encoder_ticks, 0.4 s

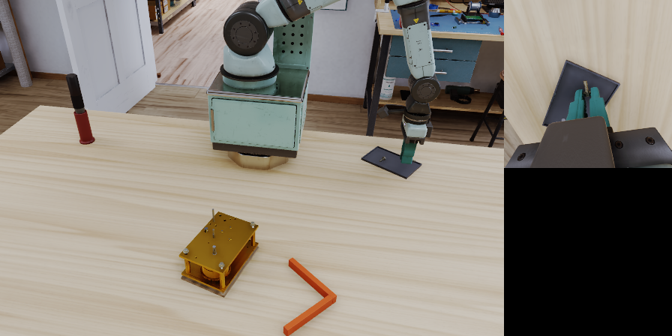R joints -88 55 1 106 -2 19 -1, 6 431 38, 0 0 -100, 100 5 0, 11. Camera 1126 196 719, -81 -16 -56, -19 98 0
1042,2679,2060,3252,2020,2262,2031,11

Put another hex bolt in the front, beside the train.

1044,2673,2061,3254,2020,2267,2030,0
